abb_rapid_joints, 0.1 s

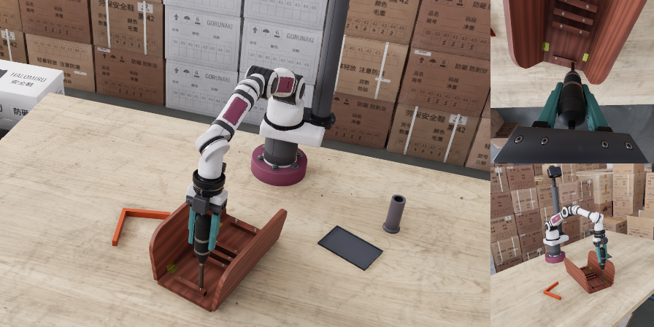R joints 7 55 43 -27 89 -25, 572 -70 187, 13 -2 -99, 14 99 0, 37. Camera 1606 226 1195, -79 -16 -59, -25 97 7
MoveAbsJ [6.8,55.2,42.8,-26.6,88.8,-25.0], vmax, fine, tool0;
g_MoveTo 37.1;

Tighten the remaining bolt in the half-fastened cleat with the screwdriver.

MoveAbsJ [6.7,55.6,42.4,-26.8,89.0,-25.0], vmax, fine, tool0;
g_MoveTo 27.6;
